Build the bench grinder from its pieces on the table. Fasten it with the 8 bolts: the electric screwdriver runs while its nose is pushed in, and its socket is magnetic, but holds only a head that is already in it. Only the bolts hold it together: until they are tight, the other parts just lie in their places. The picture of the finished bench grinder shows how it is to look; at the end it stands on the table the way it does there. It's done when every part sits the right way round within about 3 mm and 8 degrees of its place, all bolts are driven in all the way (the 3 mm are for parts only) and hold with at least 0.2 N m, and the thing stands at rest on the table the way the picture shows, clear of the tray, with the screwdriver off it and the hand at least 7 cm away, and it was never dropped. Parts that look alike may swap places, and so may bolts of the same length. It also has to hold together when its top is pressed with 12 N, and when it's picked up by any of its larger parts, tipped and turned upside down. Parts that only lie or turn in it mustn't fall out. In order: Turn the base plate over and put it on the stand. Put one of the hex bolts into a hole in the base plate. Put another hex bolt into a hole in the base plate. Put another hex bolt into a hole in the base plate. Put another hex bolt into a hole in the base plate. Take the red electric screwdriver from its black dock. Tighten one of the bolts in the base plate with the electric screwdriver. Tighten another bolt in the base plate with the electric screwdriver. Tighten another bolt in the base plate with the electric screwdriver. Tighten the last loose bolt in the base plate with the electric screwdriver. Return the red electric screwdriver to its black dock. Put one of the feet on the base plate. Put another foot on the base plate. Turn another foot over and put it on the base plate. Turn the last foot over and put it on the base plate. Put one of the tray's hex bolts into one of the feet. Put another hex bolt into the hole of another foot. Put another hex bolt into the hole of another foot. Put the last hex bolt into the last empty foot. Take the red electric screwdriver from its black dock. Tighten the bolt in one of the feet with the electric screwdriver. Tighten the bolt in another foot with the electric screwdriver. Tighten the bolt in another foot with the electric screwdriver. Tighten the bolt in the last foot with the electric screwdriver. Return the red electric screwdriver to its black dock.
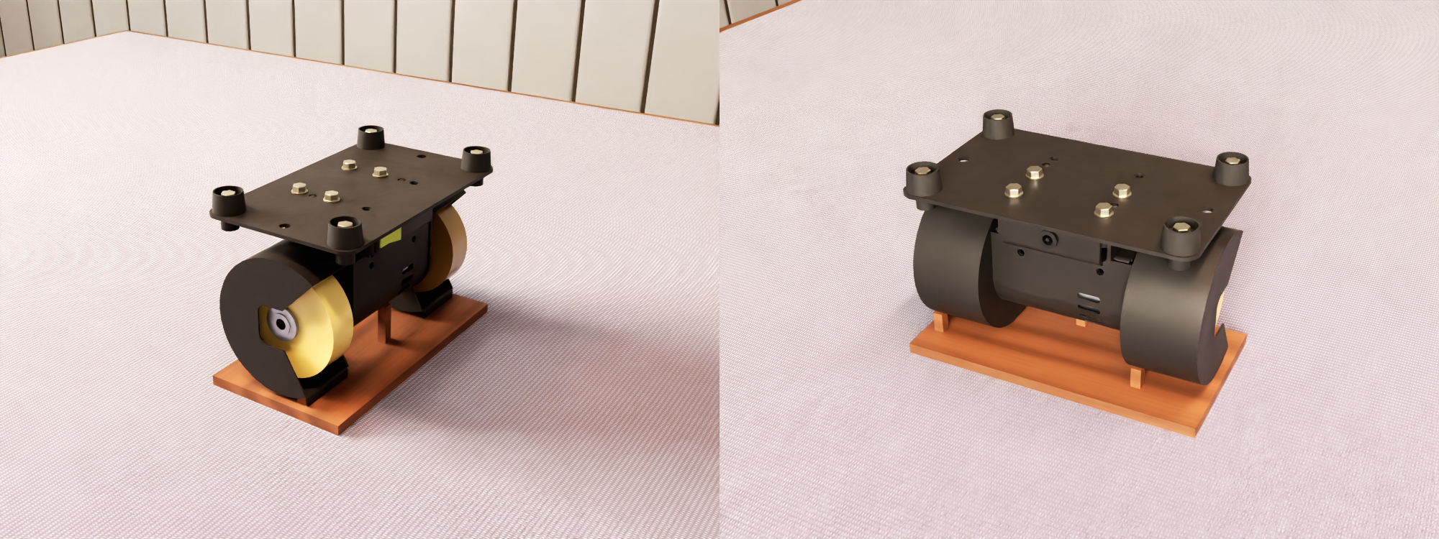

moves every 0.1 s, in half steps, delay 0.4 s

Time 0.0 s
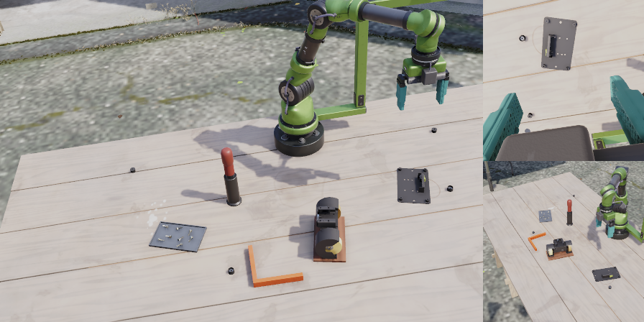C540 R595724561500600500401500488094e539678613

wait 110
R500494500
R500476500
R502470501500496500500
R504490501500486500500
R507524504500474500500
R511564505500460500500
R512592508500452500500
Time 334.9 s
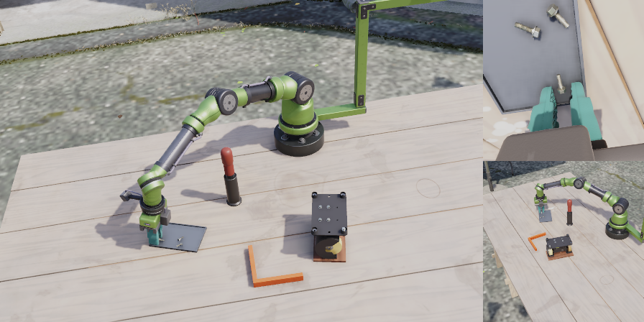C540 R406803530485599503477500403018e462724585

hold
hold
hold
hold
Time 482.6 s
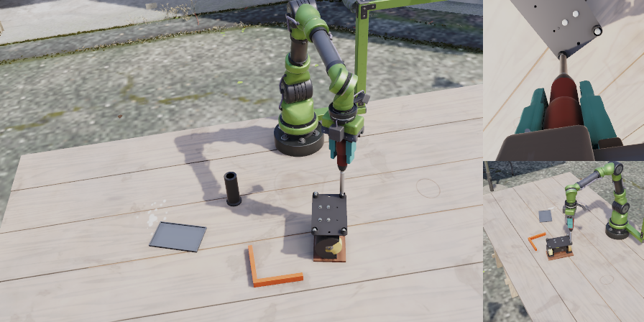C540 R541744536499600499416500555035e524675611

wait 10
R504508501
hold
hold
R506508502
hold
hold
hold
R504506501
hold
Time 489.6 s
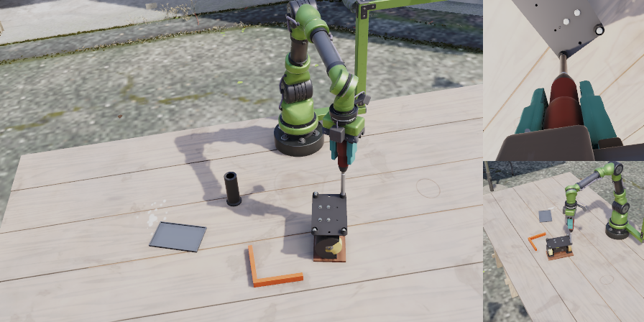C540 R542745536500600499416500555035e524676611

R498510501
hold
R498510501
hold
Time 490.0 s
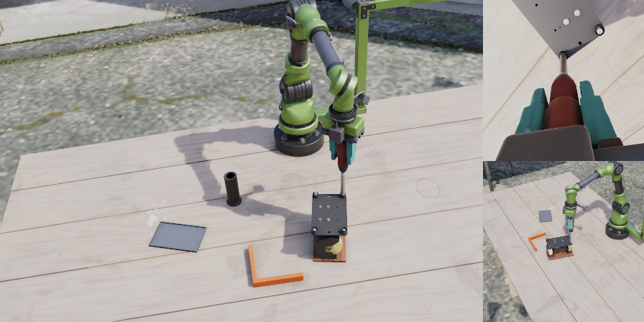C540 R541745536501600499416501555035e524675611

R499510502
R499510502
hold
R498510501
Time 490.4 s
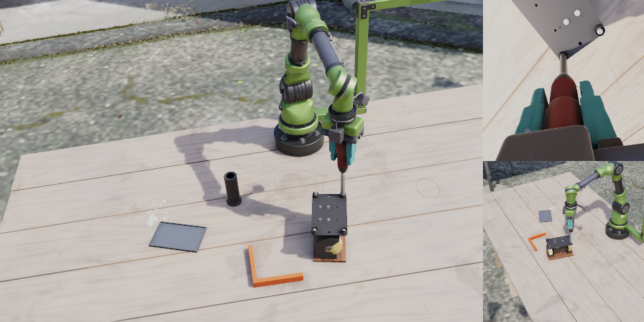C540 R541746536501600499416501555035e523675611

R498512501
hold
hold
hold
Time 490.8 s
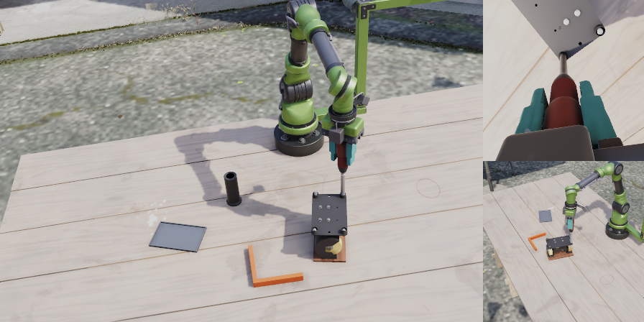C540 R541746536501600499416501555035e523675611

R499510502
hold
R499512502
hold
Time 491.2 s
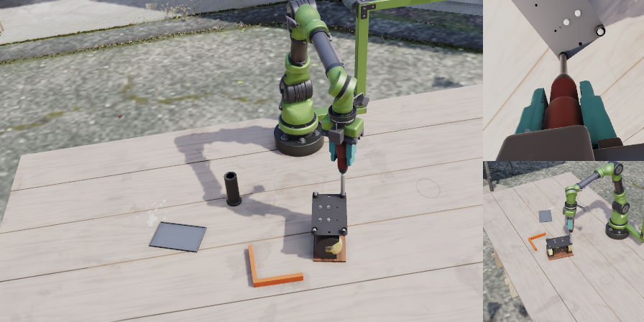C540 R541746536501600499416501554035e523675611

hold
hold
R498510501
hold
R498512501
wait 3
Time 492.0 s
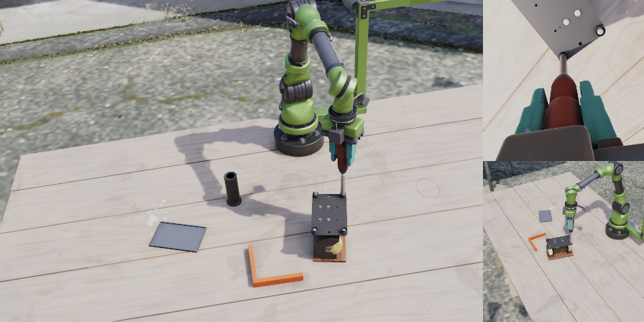C540 R541746536501600499416501555035e523675611

R499510502
hold
hold
hold
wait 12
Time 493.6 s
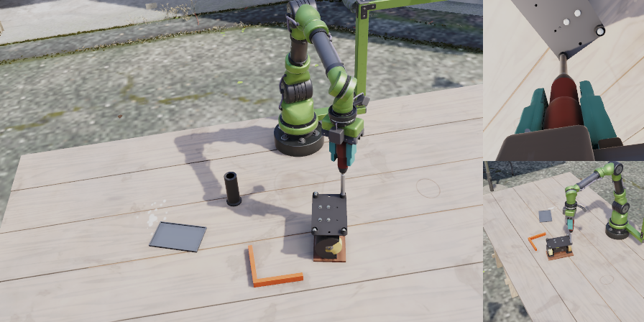C540 R541746536501600499416501555035e523675611

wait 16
R499502502
R499492502
R500480500
R498470499
R487472500
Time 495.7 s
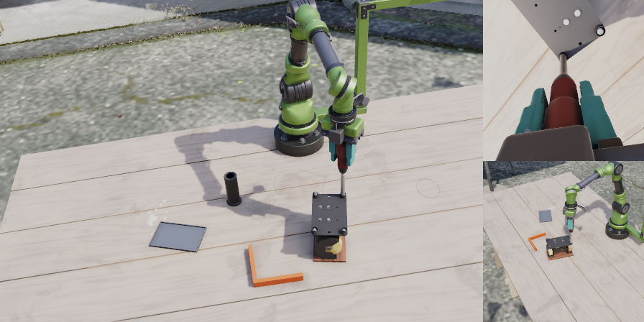C540 R541746536501600499416501555035e523675611

R473484498
R453492498
R437496500
R443498501500502500500
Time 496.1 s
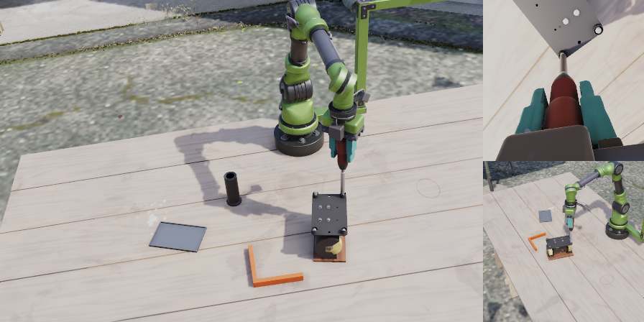C540 R541742536500600500416501555035e523675611

R460498500
R479498500
hold
hold
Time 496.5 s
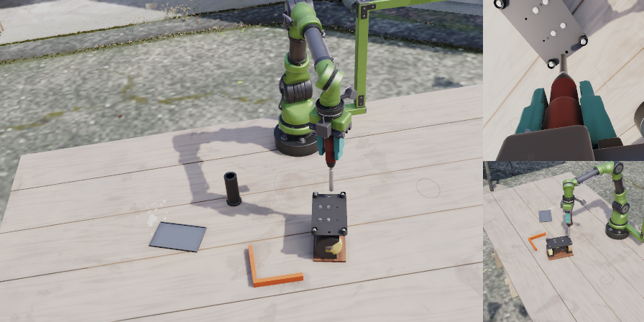C540 R532740536501600500416501555035e521675613

R500498500
hold
hold
hold
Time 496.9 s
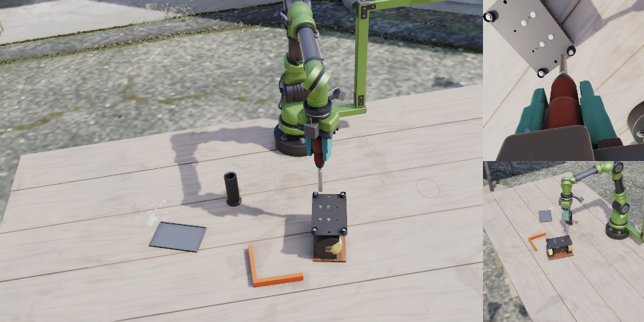C540 R526740536501600500417501556035e520675613

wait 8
R494502505
R483506509
R478508510
R488508507
R497508503
R500510500
R500510500
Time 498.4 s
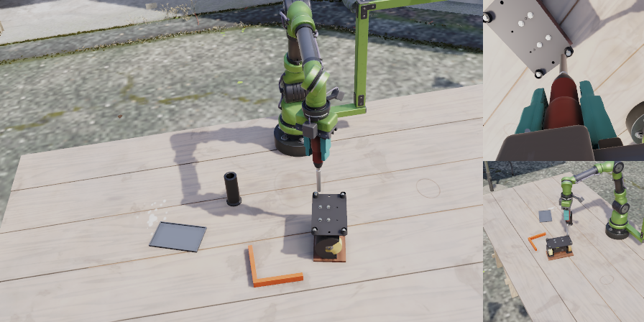C540 R524741537500600500417501555035e520674614

R500512500
R498510501
hold
R496506499
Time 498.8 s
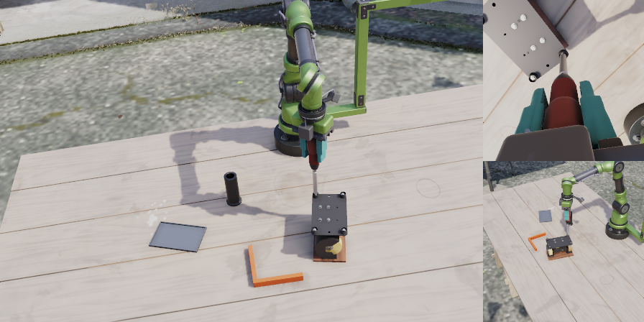C540 R523743538501600500417501556035e520674615

R496508499
R494508498
hold
R496508501
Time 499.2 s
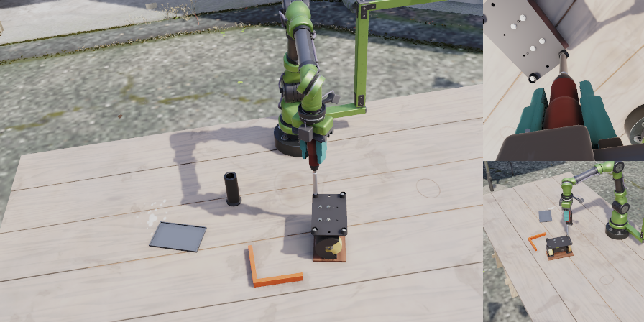C540 R523744538501600499417501555035e520674615

hold
hold
R498508501
R499508502
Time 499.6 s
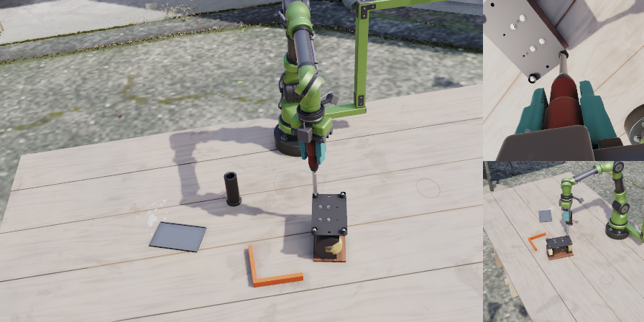C540 R522744538502600500417501555035e519674615

R501508502
R501508502
hold
R499508502
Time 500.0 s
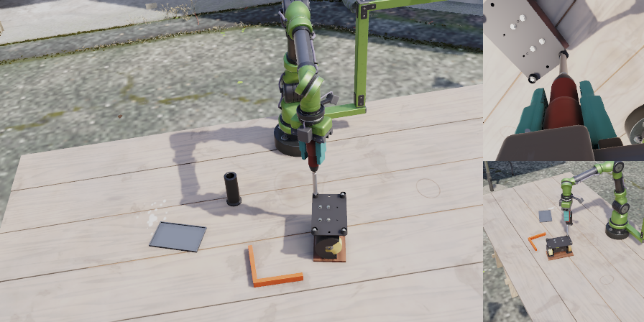C540 R522745538502600500417502555035e519674615

hold
R499510502
hold
R498508501
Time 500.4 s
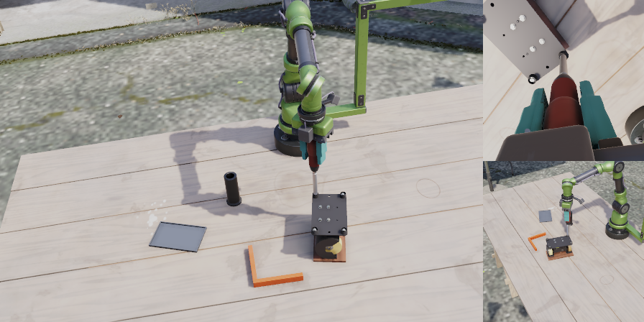C540 R523745538501600499417501556035e520674615

hold
R498508499
R500510500
hold
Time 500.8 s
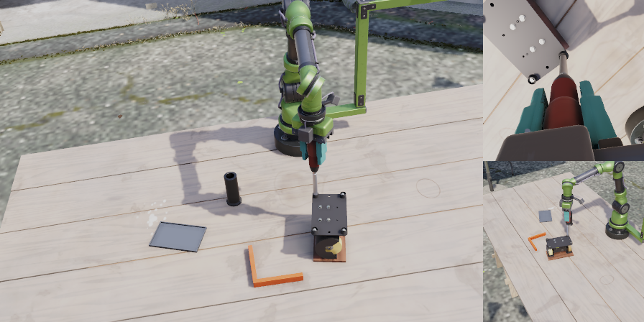C540 R523745538501600499417501555035e520674615

R500508500
R502508501
hold
R501508502
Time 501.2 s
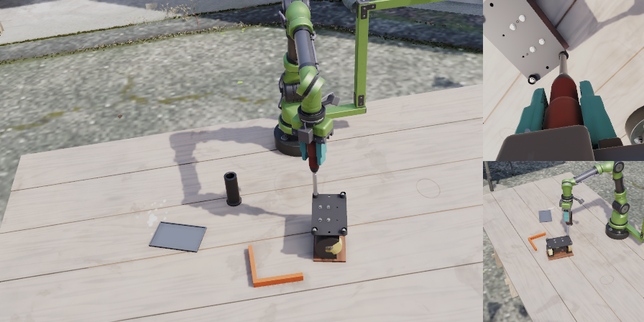C540 R523745538501600499417501556035e520674615

hold
R499508504
hold
R499510504
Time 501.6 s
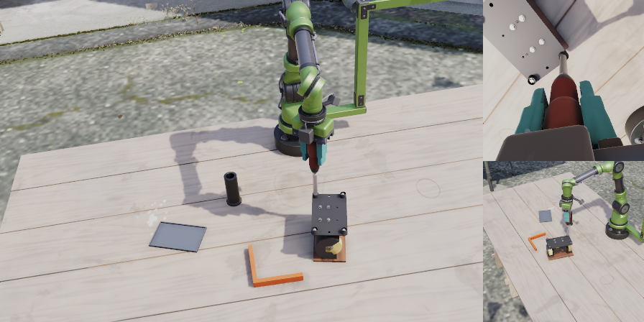C540 R523746538500600499417501556035e520674615

R499510502
R500508500
hold
R499510502
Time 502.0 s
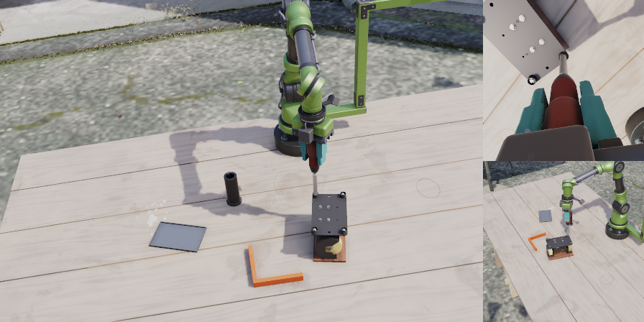C540 R523746538501600499417501555035e520674616

hold
hold
hold
hold
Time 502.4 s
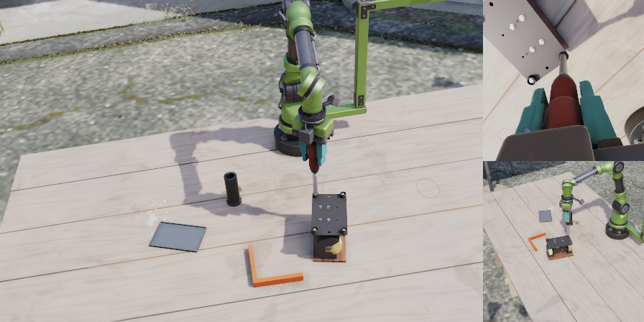C540 R523746538500600499417501555035e520674615

hold
hold
hold
hold
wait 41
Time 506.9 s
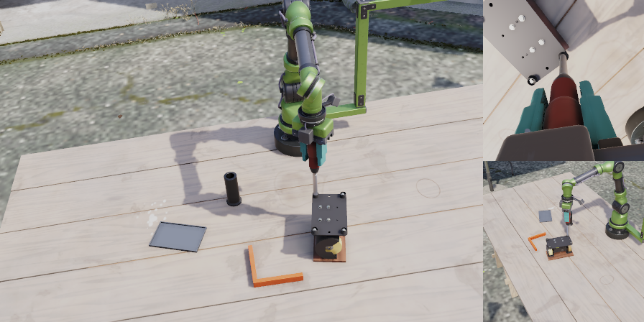C540 R523746538501600499417501555035e520674615

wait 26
R499504502
R500498500
R498484499
R498468499
R489454503
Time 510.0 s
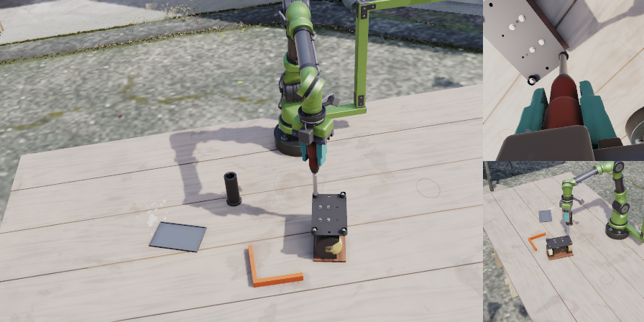C540 R523746538501600499417501555035e520674615

R471456506
R448460511500502500500
R426462517
R411466523500504500500
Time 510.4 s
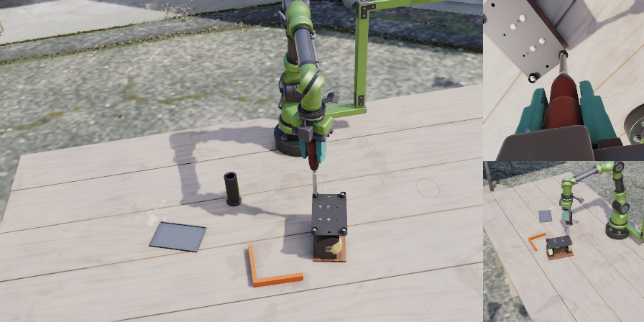C540 R523744538501600500417501555035e520674615

R403476529
R403486535502504501500
R407496543502506501500
R411506550
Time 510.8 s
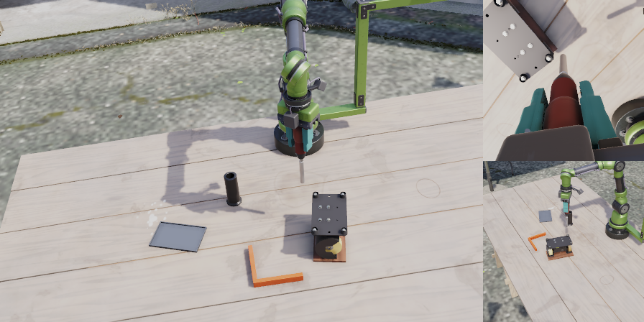C540 R512733541500600499417501556035e518673619

R414514555500504500500
R420524557500504500500
R426532559500504500500
R436538553500504500500
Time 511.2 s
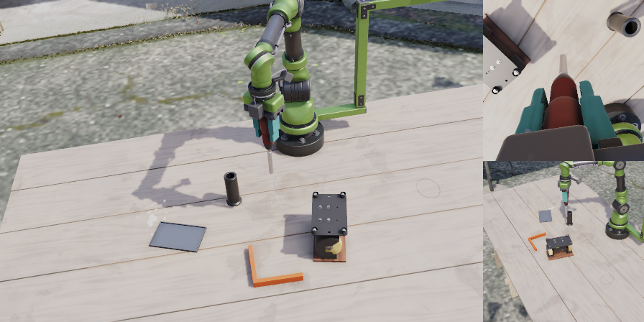C540 R491730549501600500419500559035e515673622

R447538542499504502500
R458532523
R468526496
R479530487
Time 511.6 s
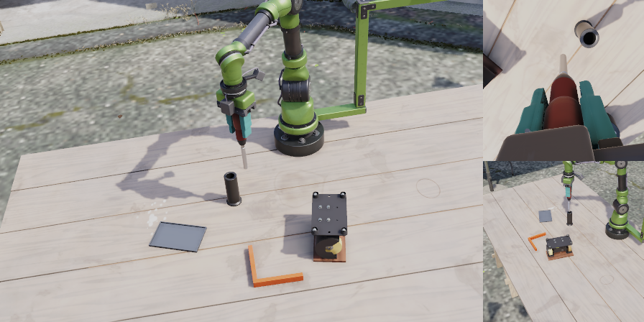C540 R473736562501600500421501561035e514672627

R490544493
R496552499
R500550500
R502550501
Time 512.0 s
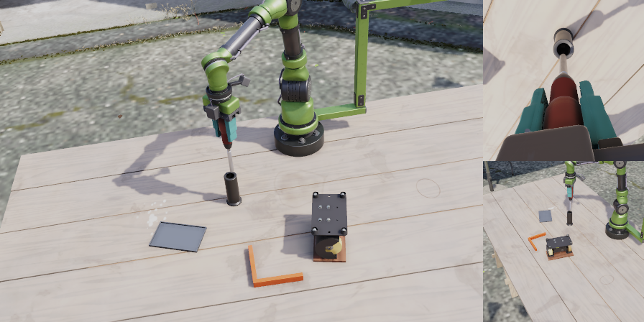C540 R463743567500600499422501563035e513672626

R500552500
R498552499
R500548500
R500538500
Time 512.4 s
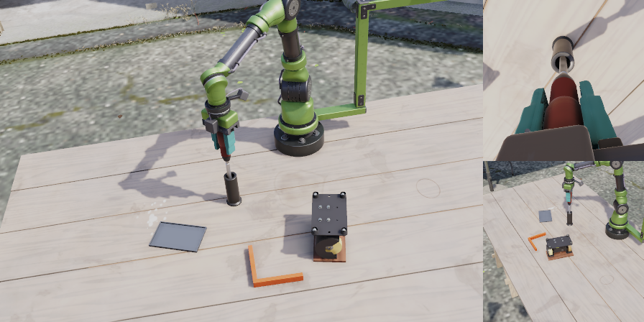C540 R462754566500600499422500563035e511673621

R500528500
R502518501
R502510501
R502506501
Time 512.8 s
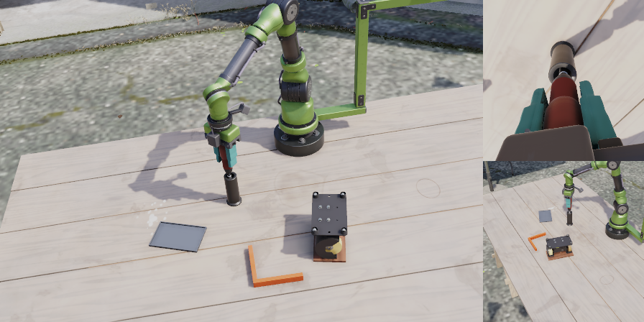C540 R462766566500600500422500563035e510674617

R499502502
R499502502500500500528
hold
hold
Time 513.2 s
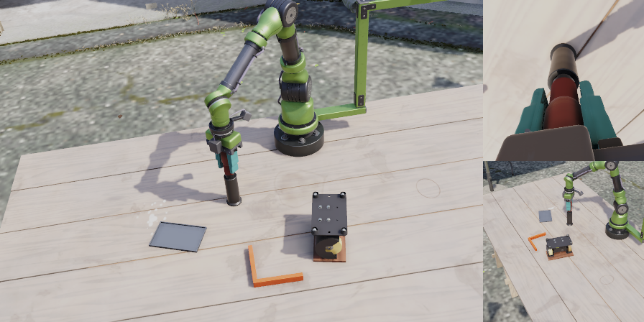C540 R462770566500600499422501563035e509675615

hold
hold
R500500500
hold
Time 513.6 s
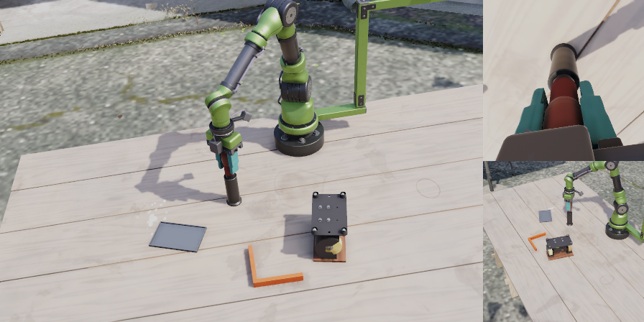C540 R462771566500600499422501563035e509675615

hold
hold
hold
hold
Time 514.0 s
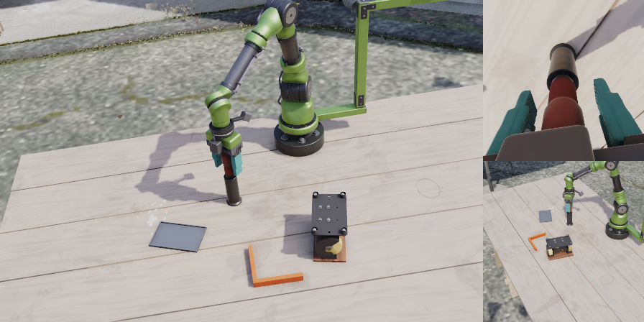C540 R462771566500600499422501563063e509675615

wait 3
R505498506
R510496516
R521494527
R531492537
R531488537
R525480528
R514472517
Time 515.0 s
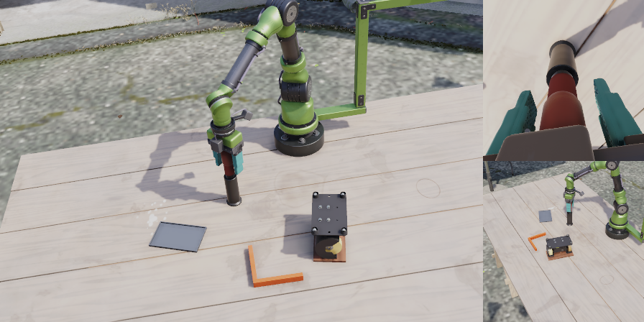C540 R463770567500600499422501563063e510674617

R505466506
R500476500
hold
hold
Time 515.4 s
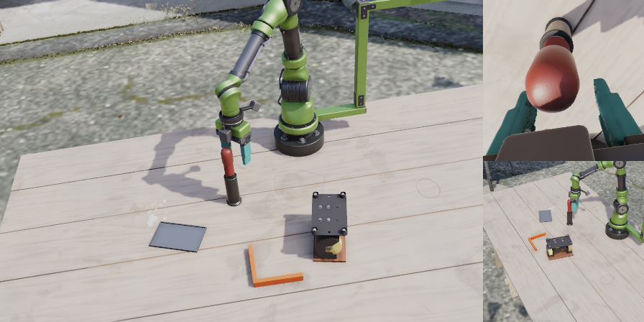C540 R470768575500600499422501563063e513672628

hold
hold
hold
hold
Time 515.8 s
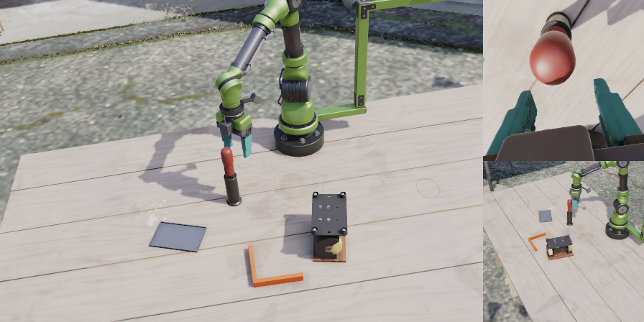C540 R470763575500600499422501563063e514672631

hold
hold
hold
hold
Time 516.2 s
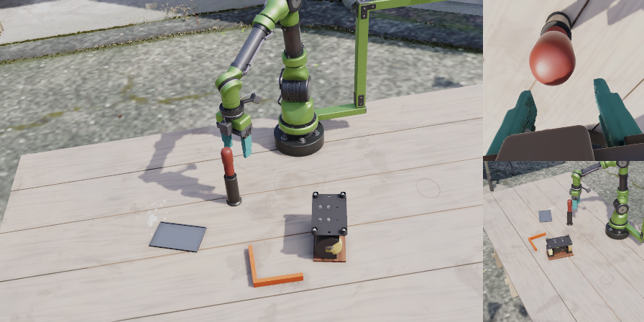C540 R470763575500600499422501563063e514672631

hold
hold
hold
hold
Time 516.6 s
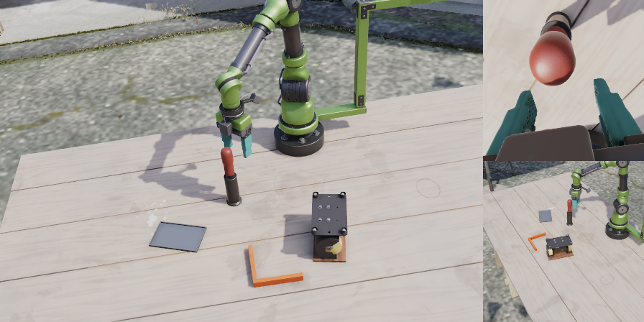C540 R470763575500600499422501563063e514672631

done
